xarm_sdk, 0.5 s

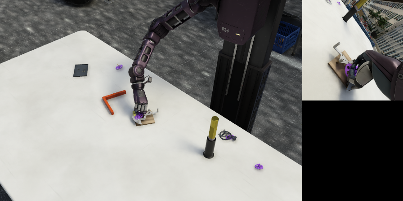R 458 -247 27, 24 2 -97, 47 87 14, 0, tips 15 32 90, 16 46 92, 6 36 59, -9 34 52, -18 34 48. Base. Camera 1353 541 1164, -58 -47 -66, -63 77 1
arm.set_servo_cartesian([457.6, -246.6, 27.3, 172.0, 11.2, 149.9])
arm.set_gripper_position(0)
arm.move_thumb(15.2, 31.7, 90.3)
arm.move_index(16.1, 45.7, 91.8)
arm.move_middle(5.8, 36.3, 58.6)
arm.move_ring(-8.7, 33.8, 52.3)
arm.move_little(-18.2, 33.7, 47.6)
base.move(0.0, 0.0, 0.0)

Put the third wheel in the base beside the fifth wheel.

arm.set_servo_cartesian([457.7, -247.1, 25.3, 172.0, 11.2, 149.9])
arm.move_thumb(15.4, 33.4, 89.5)
arm.move_index(16.0, 44.3, 91.0)
arm.move_ring(-8.7, 33.8, 52.1)
arm.move_little(-18.0, 33.8, 47.7)
base.move(0.0, -0.1, 0.0)
